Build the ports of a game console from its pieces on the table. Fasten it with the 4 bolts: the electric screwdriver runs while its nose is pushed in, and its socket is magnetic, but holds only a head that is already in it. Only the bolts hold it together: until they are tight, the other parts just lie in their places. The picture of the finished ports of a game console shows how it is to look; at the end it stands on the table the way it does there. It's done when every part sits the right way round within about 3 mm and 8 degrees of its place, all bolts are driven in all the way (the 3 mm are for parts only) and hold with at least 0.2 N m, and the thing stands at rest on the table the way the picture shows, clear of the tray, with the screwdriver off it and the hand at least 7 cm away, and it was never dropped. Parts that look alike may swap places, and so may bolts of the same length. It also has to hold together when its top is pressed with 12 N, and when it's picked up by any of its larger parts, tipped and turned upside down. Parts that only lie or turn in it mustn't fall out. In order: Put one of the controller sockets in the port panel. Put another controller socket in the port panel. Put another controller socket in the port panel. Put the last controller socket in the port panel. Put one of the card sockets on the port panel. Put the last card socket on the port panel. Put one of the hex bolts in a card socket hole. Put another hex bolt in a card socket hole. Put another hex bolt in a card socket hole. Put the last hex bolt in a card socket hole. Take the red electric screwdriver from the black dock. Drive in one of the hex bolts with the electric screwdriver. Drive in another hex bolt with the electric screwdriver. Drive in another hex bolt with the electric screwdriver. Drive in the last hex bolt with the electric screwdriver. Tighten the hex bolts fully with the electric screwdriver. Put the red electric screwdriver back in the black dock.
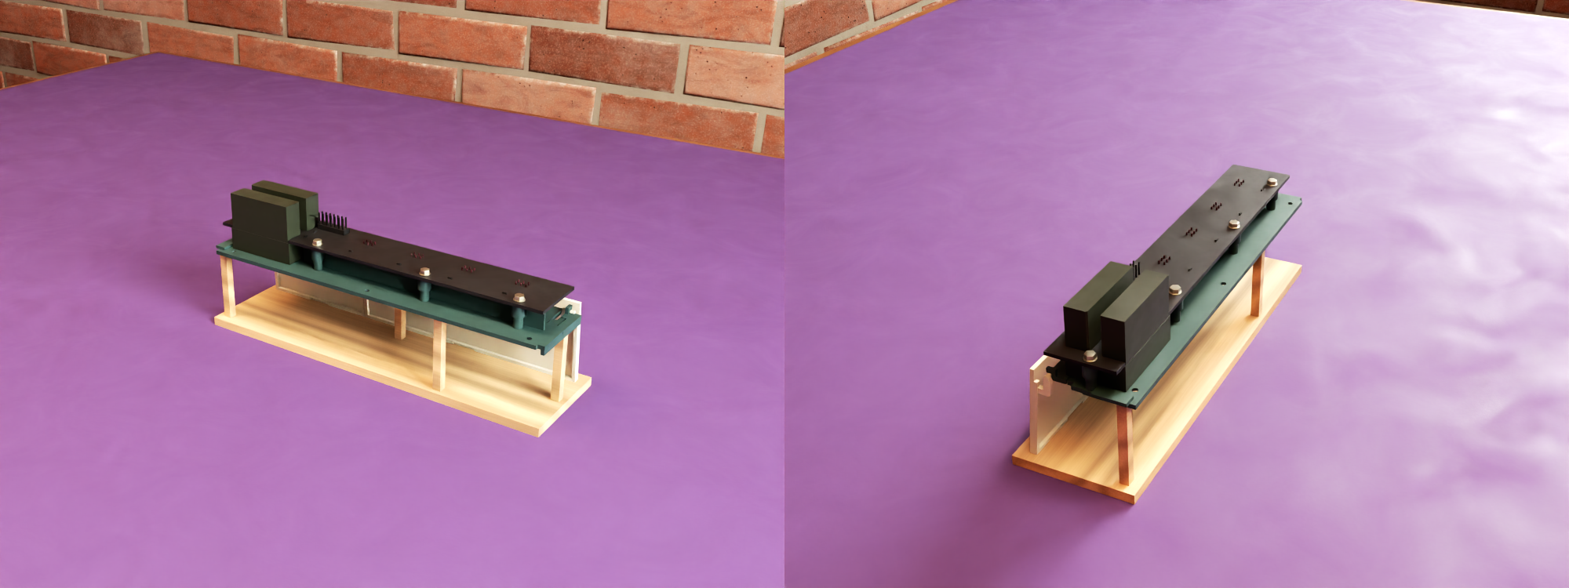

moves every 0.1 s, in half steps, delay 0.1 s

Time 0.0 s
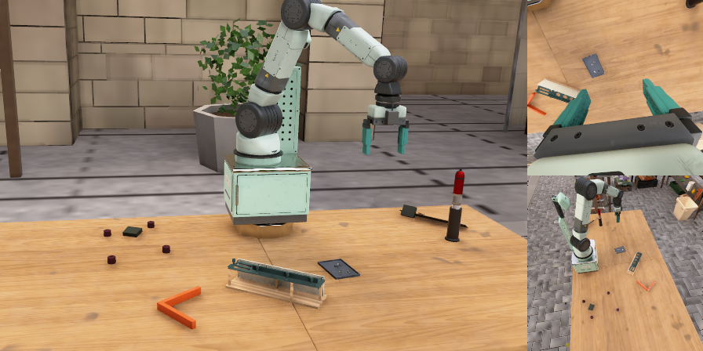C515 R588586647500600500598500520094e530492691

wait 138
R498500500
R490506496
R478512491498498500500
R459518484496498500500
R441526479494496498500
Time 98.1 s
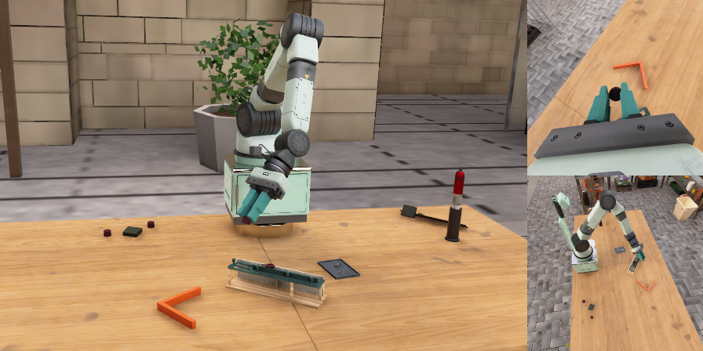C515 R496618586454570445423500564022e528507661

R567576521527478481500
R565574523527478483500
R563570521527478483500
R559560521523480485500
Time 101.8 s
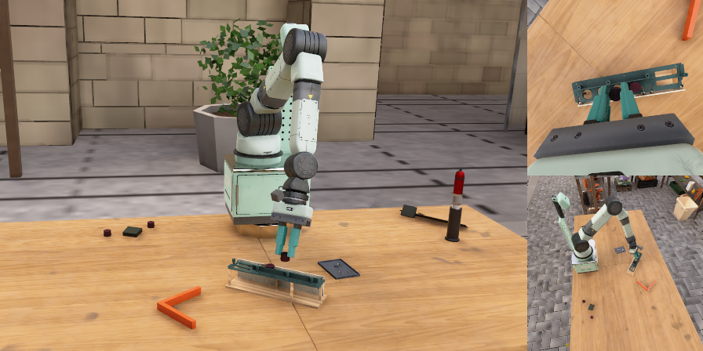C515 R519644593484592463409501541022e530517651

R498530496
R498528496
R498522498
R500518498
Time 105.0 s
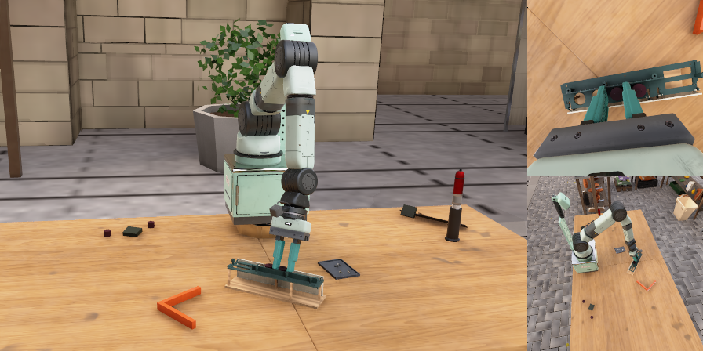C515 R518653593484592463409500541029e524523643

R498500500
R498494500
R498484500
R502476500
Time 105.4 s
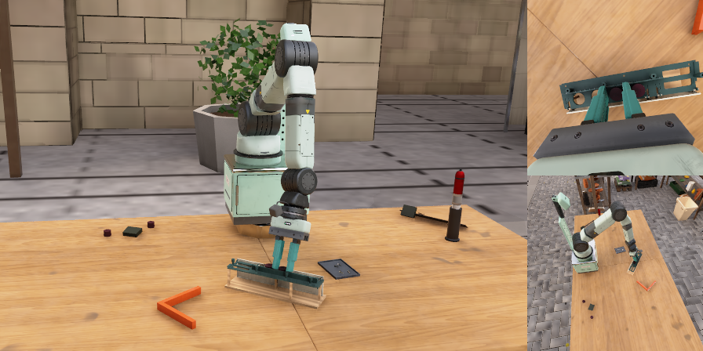C515 R518653593484592464409500541028e524523643

R502470500
R502468500
R500472498
R500480498
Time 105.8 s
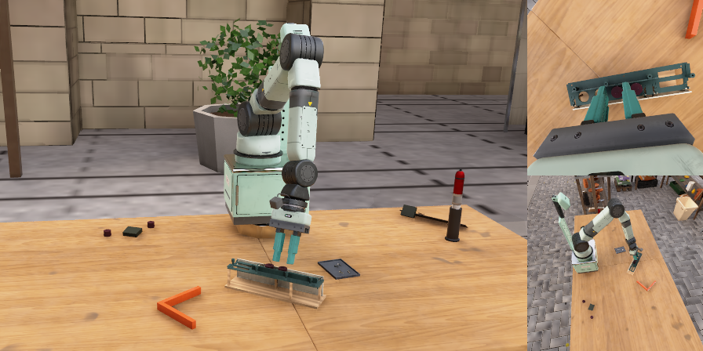C515 R518647593484592464409500541028e528519648

hold
hold
R500500500
Re492498498
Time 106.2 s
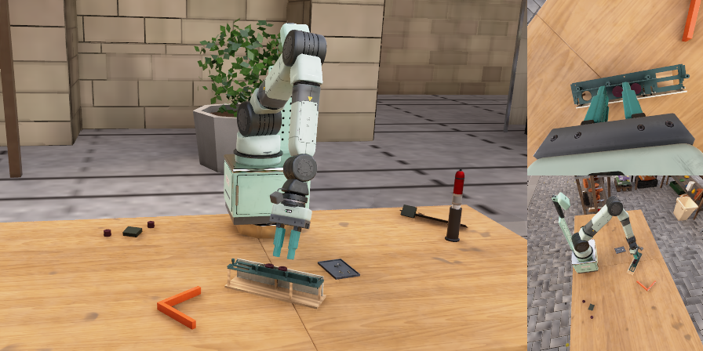C515 R518645593484592464409500541028e529517650

hold
hold
hold
hold
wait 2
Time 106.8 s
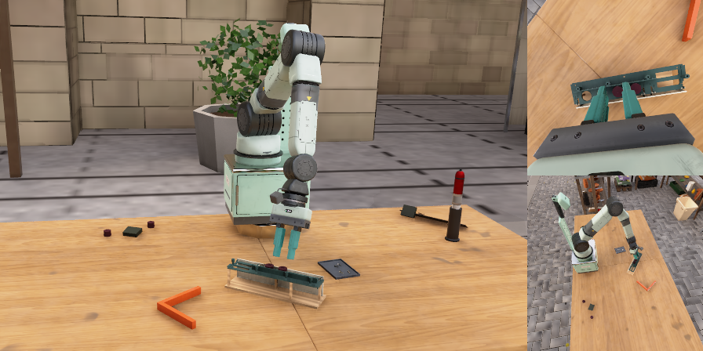C515 R518645593484592464409500541028e528517650

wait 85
R496500502500502498500
R488498505500506498500
R473496511502514498500e484494499
R461498516506522498500
R449500526508528496500
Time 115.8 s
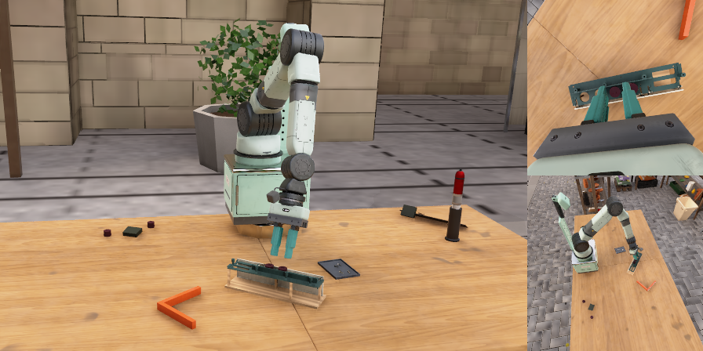C515 R515644594482592466412501547028e524516649

R441500531508534494500
R438498535508538492500
R436498537508540492500
R436500537508540492500
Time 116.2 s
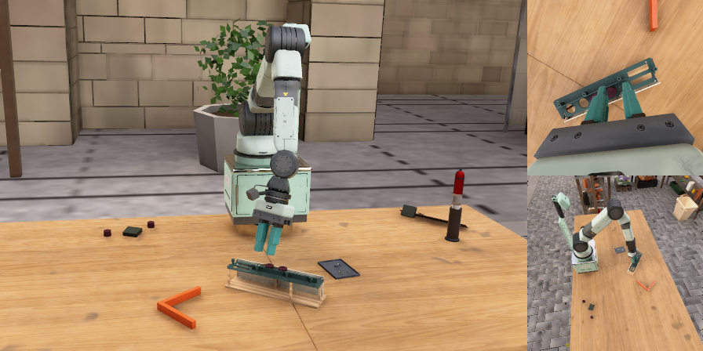C515 R504644600480594474423501564028e514514648

R436504535508538490500
R438504535508538490505
R442504535506538490500
R442504539506540490510
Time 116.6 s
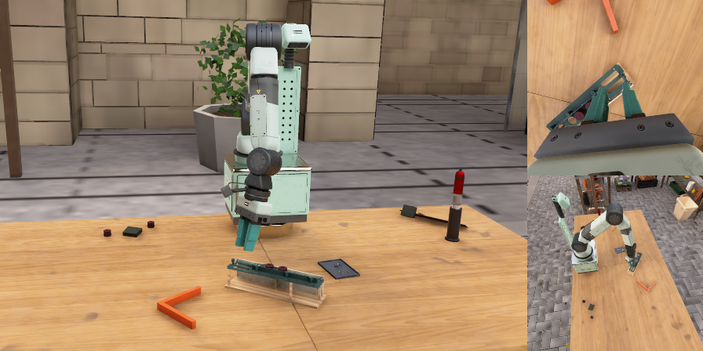C515 R491644607480597485444501583029e500512648

R440504541504540490500
R444504541504538490505
R444504543505538488500
R444504545503538488500
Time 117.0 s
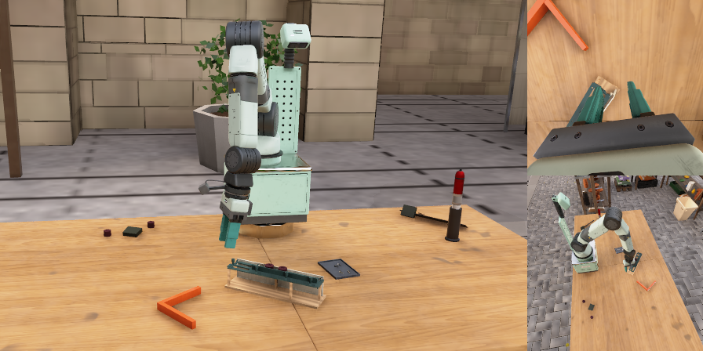C515 R479645616484599494470501595044e488511650

R444502543500538490500
R444502545502540490500
R446504546501538488500
R450506546501538488500
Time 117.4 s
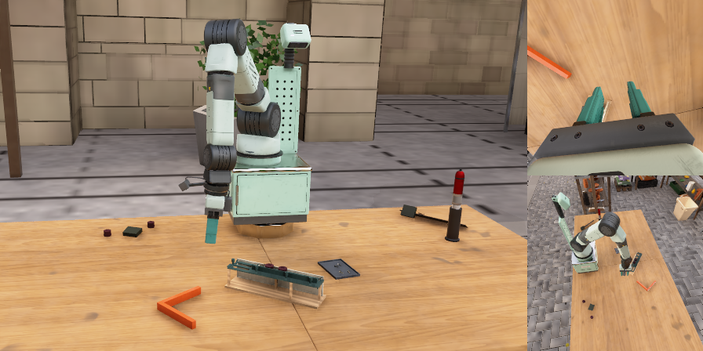C515 R466646626492600499501501600044e471511656

R452506550499538488500
R452506550499540488500
R452508548496538490500
R456508548496538490500
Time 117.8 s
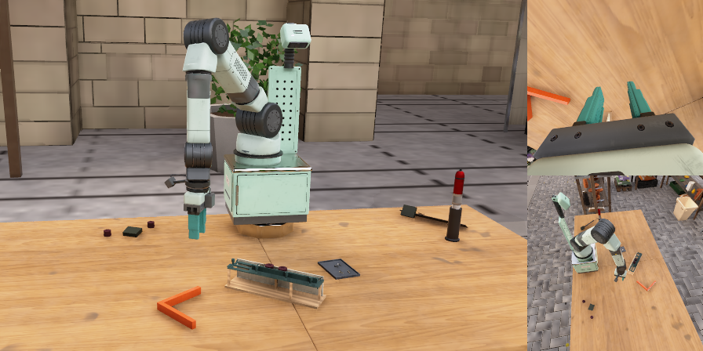C515 R457647635500600499525501597044e460511662

R458508552496538490500
R456506552494540490500
R456506550494538490500
R455506554494538490500
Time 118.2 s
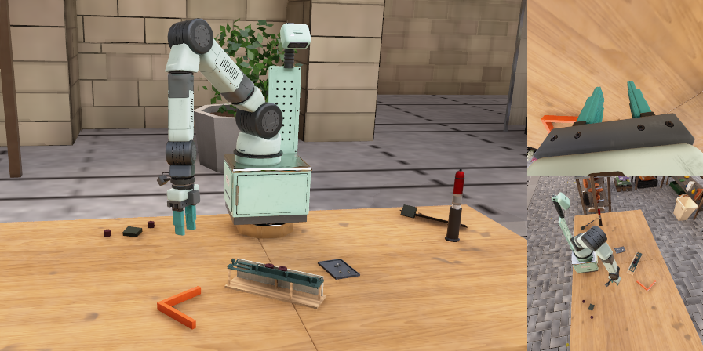C515 R448648645506600495551501586044e449512673

R457508554492538492500
R455508554492540492500
R457508554492540492500
R460508552492538494500
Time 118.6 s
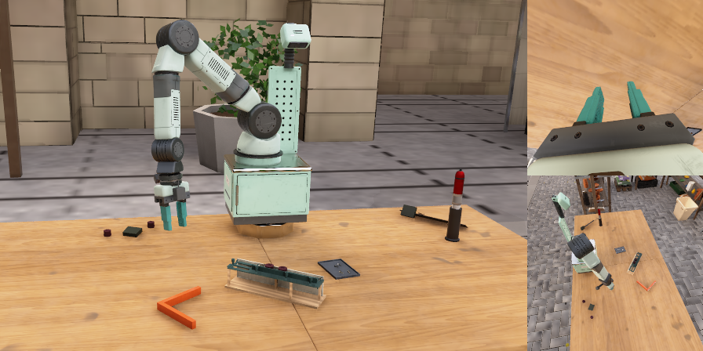C515 R438650658511599487575500566044e435515692

R461510554490538494500
R463512554490538494500
R464512552490540496500
R464512550490540496500
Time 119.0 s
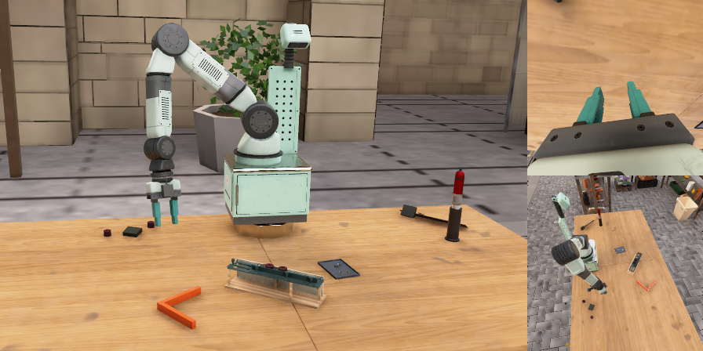C515 R431652667511597479589500547044e429517705

R466512550490538498500
R466512552488538497500
R467512555488538497500
R465512558488540499500
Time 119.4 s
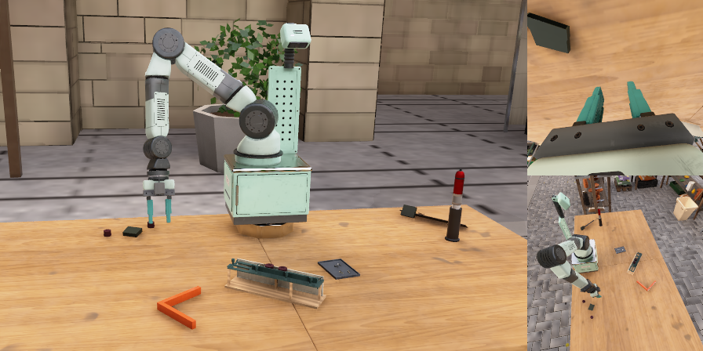C515 R424654678506595469598501520044e426522723

R467512555490538500500
R467514557490538500500
R469516557488538501500
R471518555488538503500
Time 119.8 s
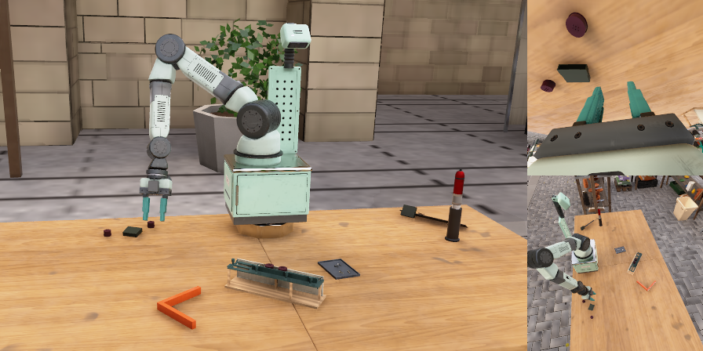C515 R416657691495592461599500489044e428529747

R471518555490540504500
R476516549490538504500
R482514545492532504500
R486512535494526502500
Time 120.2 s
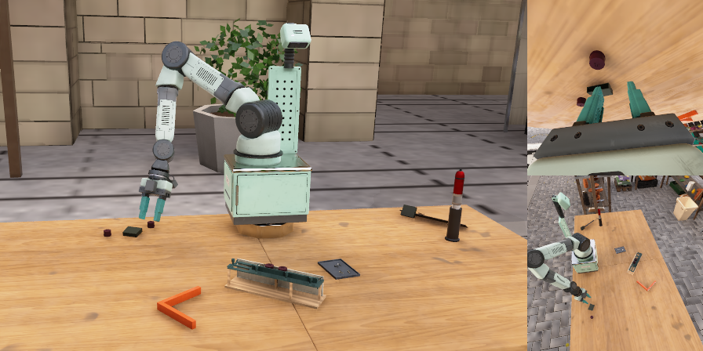C515 R411660701483589457594500465044e431534758

R487508525496518502500
R491504518496510502500
hold
hold
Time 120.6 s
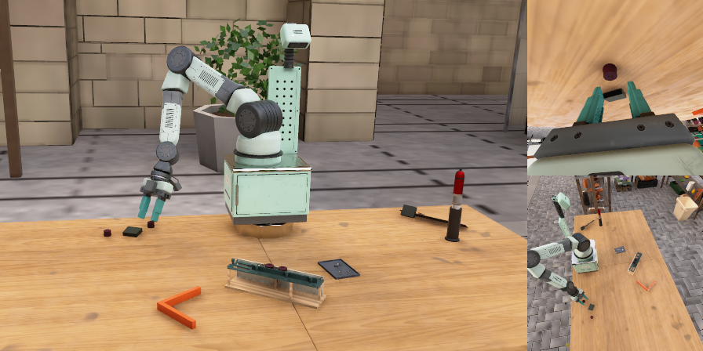C515 R409662707476586456588500452044e434538767

hold
hold
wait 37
R500500500502502498500
R500500502504502496500
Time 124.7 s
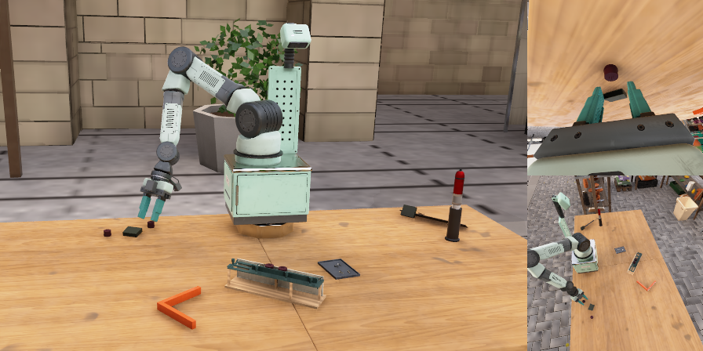C515 R409662707476587456588500452044e434538766

R500502502508502494503
R500502504516502493500
R502502506523502489495
R502500506527504485500
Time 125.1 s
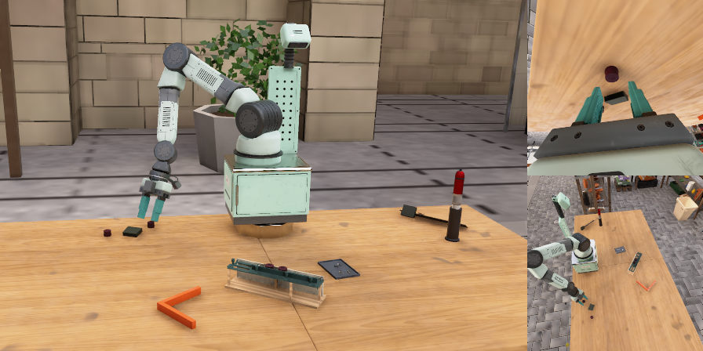C515 R409663708479591464587500451047e431534759

R504502508531506481500
R504502508533506481500
R504500506533506479500
R504498508533506479500
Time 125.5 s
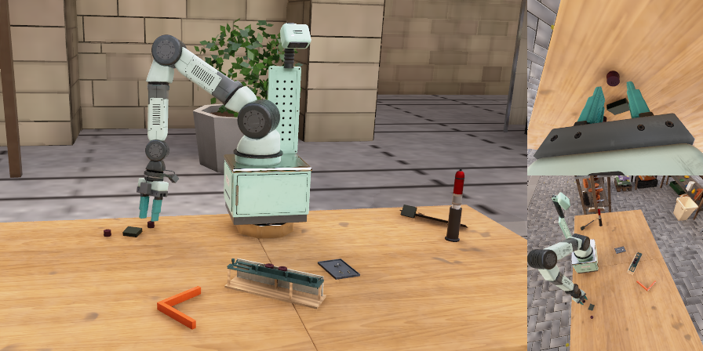C515 R410663709490598484585500448041e425526734

R504498508531506479500
R504498508531506479500
R506498508531506479503
R506496506533504479500
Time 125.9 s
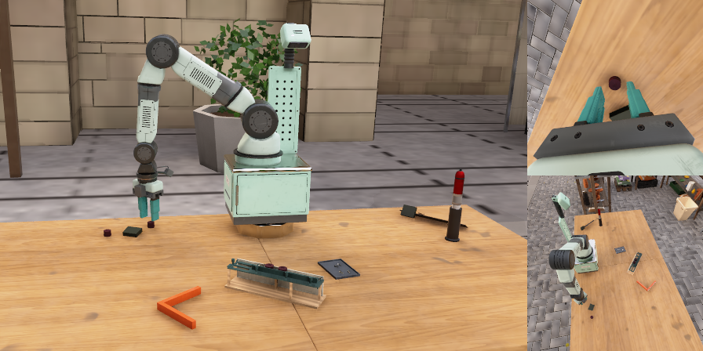C515 R411662711506599508583499444041e425524702

R504496506531504479500e511528388
R504500506529504481500
R504506506525504485496
R504512504519504487500
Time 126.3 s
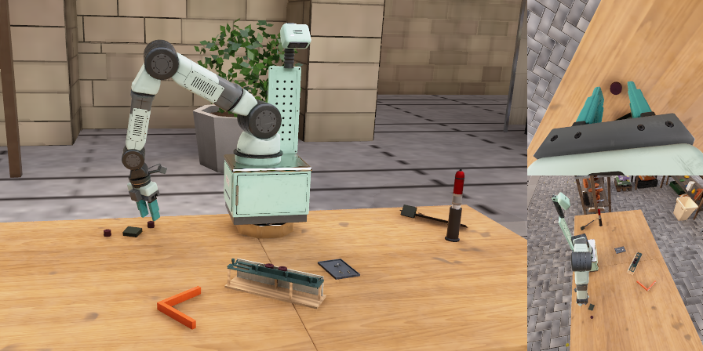C515 R411662712518595525581500441044e426529686

R502518502512502491500
R500522502506500496506
R500520500502500500515
R502514500
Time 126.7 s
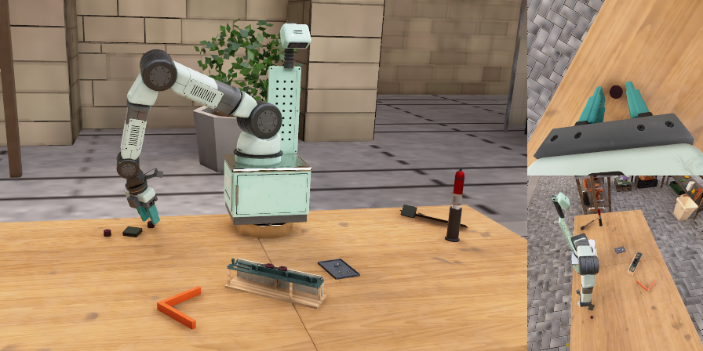C515 R411666713523592532580500440040e425536679

R500510498
R500504500500500500495
R500502500500500500495
hold
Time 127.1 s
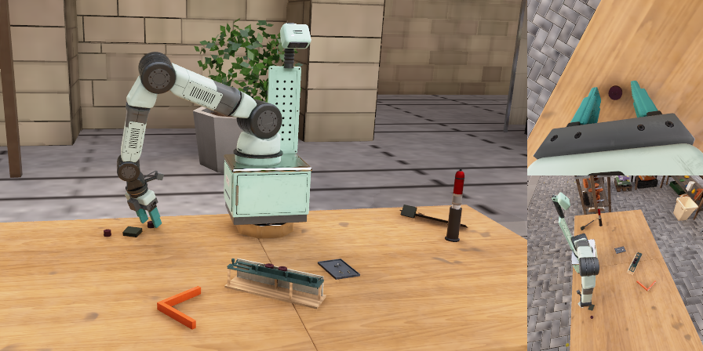C515 R412667712523592532580501440053e424538679

R500500500500500500495
hold
R500500500500500500495
R500500500500500500495
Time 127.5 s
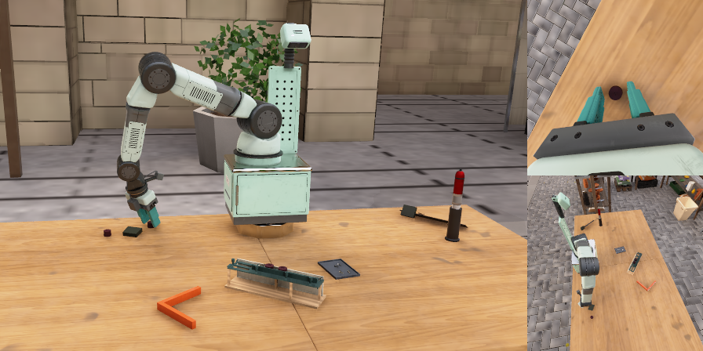C515 R412667712523592532580501440041e424538679

hold
R500500500500500500495
R500500500500500500495
R500500500500500500495
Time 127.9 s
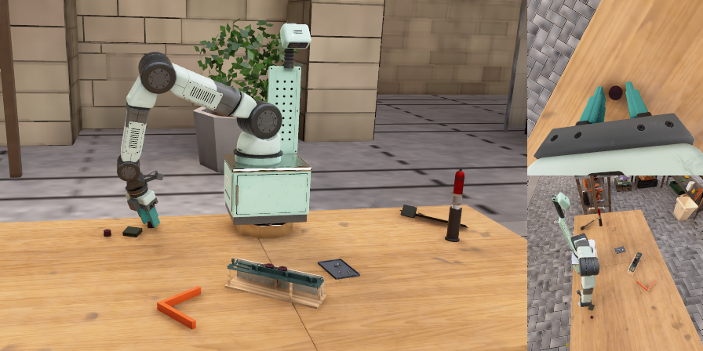C515 R412667712523592532580501440041e424538679

hold
R500500500500500500495
hold
R500500500500500500495
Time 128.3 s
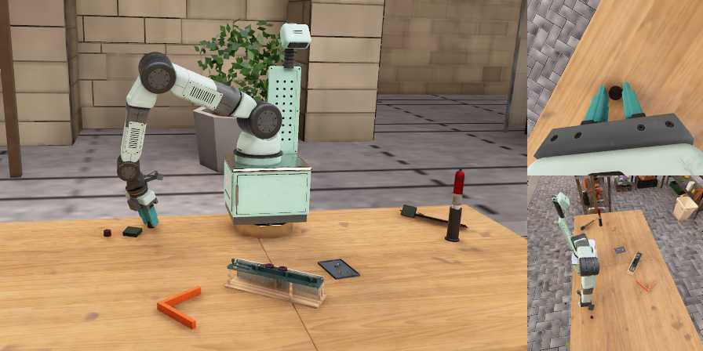C515 R412667712523592532580501440028e424538679

hold
R500500500500500500495
hold
R500500500500500500495
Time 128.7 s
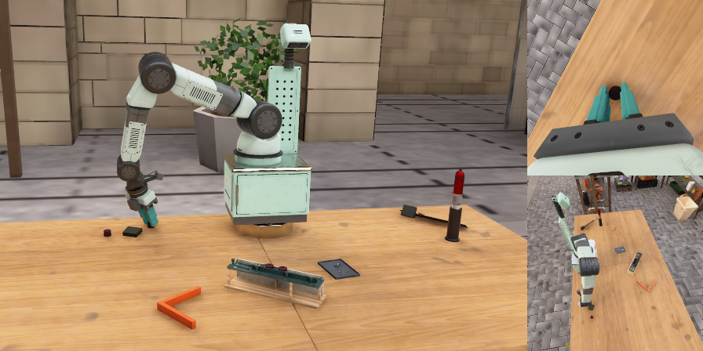C515 R412667712523592532580501440022e424538679

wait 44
R500498500
R500492500
R500484500
R498472500
R498458496504498500500
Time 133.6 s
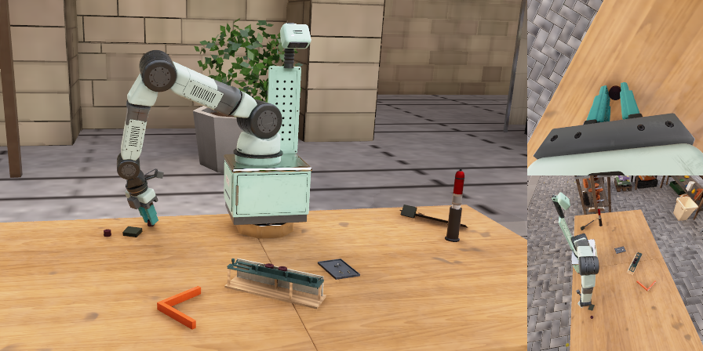C515 R411664712523592532580501440022e426535679

R500440490508494500500
R501426482516492501500
R503416474522488501500
R503410468528486503500
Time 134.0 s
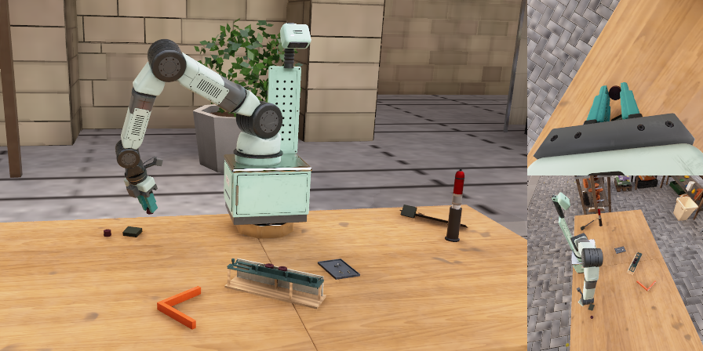C515 R412650709520588542583507445022e436526670

R504406464532484505500
R504406460536484506500
R506400458536482506500
R506398458536482508500
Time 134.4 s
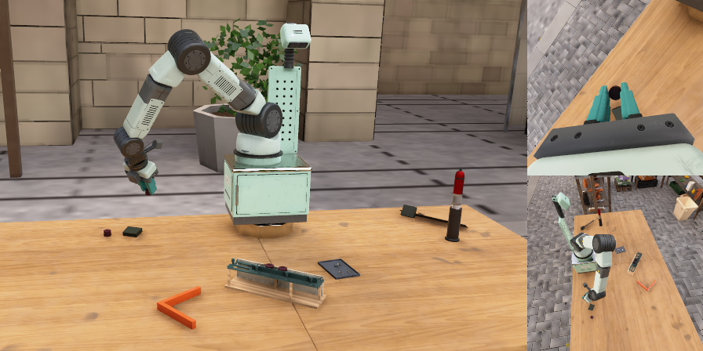C515 R413630701511577563588521459022e455520657

R506394454536482510500
R506392452536482510500
R504396454534482510500
R504396454534482512500
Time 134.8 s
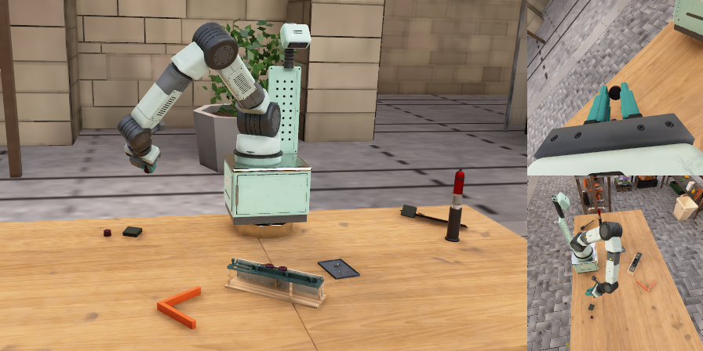C515 R414611693499563578591533474022e469516652

R502396456533482514500
R500398458533482516500
R502398456533482516500
R504398452533482516500
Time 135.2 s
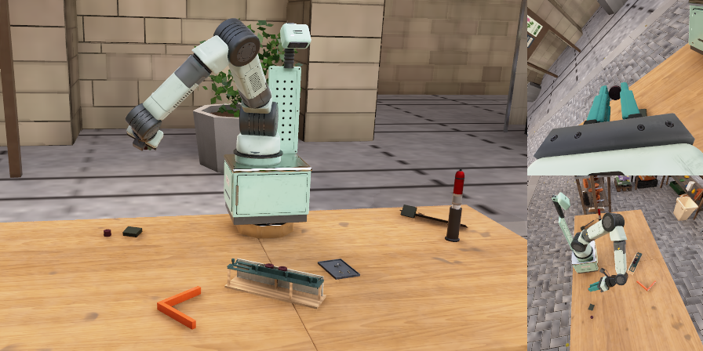C515 R414590684483543589589546495022e484513649

R504398448531484517500
R506394448531482519500
R510398452529482519500
R512398453529482519500
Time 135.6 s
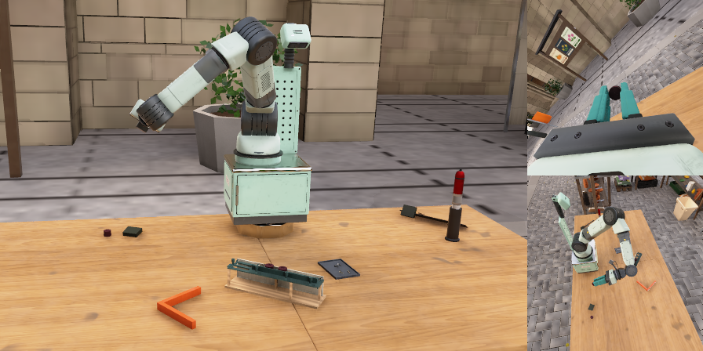C515 R416569674468520592582555517022e495512648

R512396453529484521500
R512396451529482523500
R509394444529482523500
R507398442527482523500e538508496
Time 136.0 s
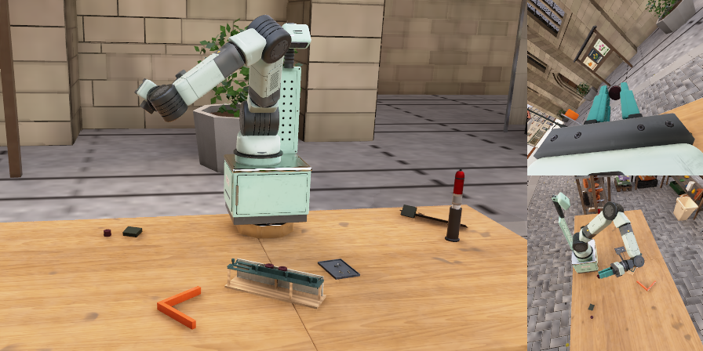C515 R418548664455497589570561537022e504511650

R508398448527482525500
R514400453525482525500
R518398451525482525500
R522394447525482527500
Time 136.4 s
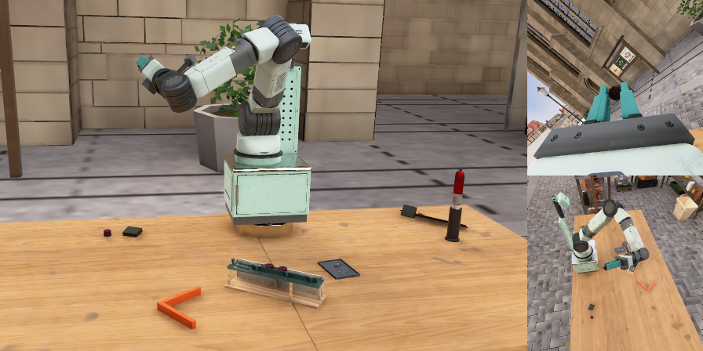C515 R421527654447474581553564556022e512511650

R524394449523482529500
R524396449521482529500
R526396447521482529500
R529394445521482529500
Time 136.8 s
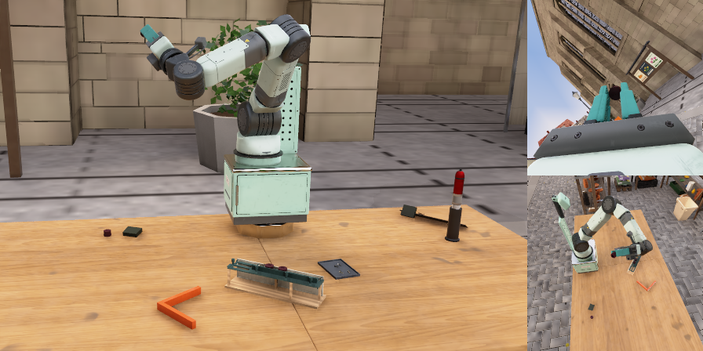C515 R426505643445452568533563570022e518510653

R531396445519482531500
R528400447519484529500
R524410451517484527500
R518428459513486523500
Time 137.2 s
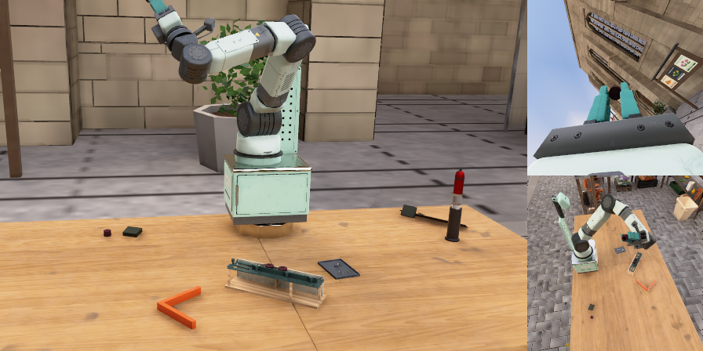C515 R431484633449434555512558581022e521510654

R511450470509490516500
R507472484506496510500
R502488492504498504500
hold
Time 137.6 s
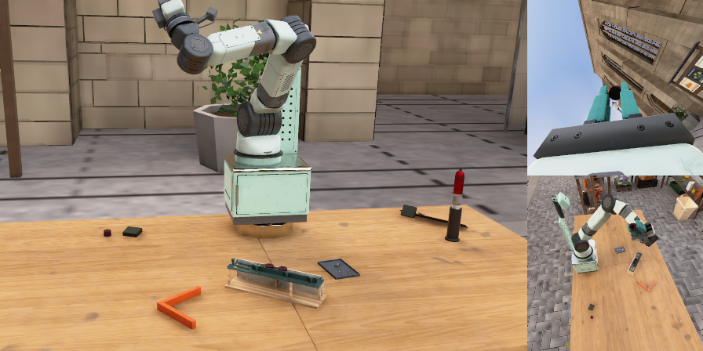C515 R434475628453426549501554584022e522510653

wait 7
R500498500
hold
hold
hold
hold
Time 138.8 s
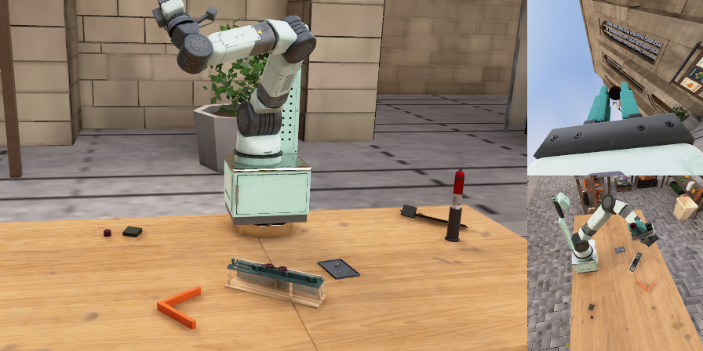C515 R434475628453426548501554584022e522510654

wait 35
R502506498500498500500
R504514494498494496500
R511526488496490490500
R513540483495484486500
R517556475495478482500
